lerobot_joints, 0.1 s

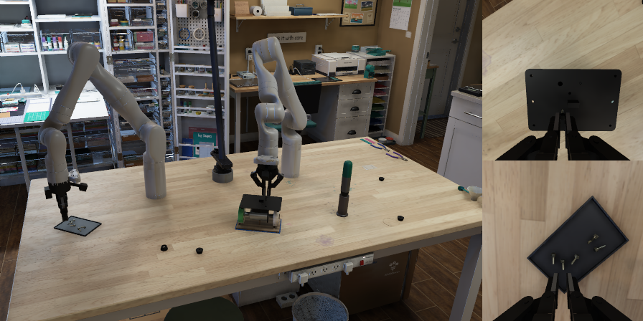R joints -73 35 -5 114 6 31 159, 203 -703 53, 0 0 -100, 100 9 0, 11. L joints 59 35 32 95 -22 56 10, 435 34 142, 0 0 -100, -48 -88 0, 6. Camera 1773 -578 891, -86 33 -39, 35 94 1
{"right_j1.pos": -72.9, "right_j2.pos": 35.0, "right_j3.pos": -5.3, "right_j4.pos": 114.4, "right_j5.pos": 5.6, "right_j6.pos": 30.7, "right_j7.pos": 158.7, "right_grip.pos": 13, "left_j1.pos": 58.7, "left_j2.pos": 35.0, "left_j3.pos": 32.0, "left_j4.pos": 95.3, "left_j5.pos": -21.6, "left_j6.pos": 56.0, "left_j7.pos": 10.1, "left_grip.pos": 7}

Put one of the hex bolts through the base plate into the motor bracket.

{"right_j1.pos": -72.9, "right_j2.pos": 35.0, "right_j3.pos": -5.3, "right_j4.pos": 114.4, "right_j5.pos": 5.6, "right_j6.pos": 30.7, "right_j7.pos": 158.7, "right_grip.pos": 13, "left_j1.pos": 58.6, "left_j2.pos": 35.3, "left_j3.pos": 31.8, "left_j4.pos": 95.5, "left_j5.pos": -21.8, "left_j6.pos": 55.6, "left_j7.pos": 10.2, "left_grip.pos": 0}
